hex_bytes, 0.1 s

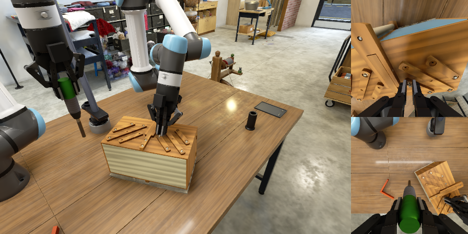R -290 224 468, 0 100 0, 70 0 72, 31. L -58 415 537, -20 92 -34, 87 1 -49, 11. Camera 619, -1 57 82, 100 3 0

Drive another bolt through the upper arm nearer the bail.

7938A17FC800800800C05800800800800800800C14
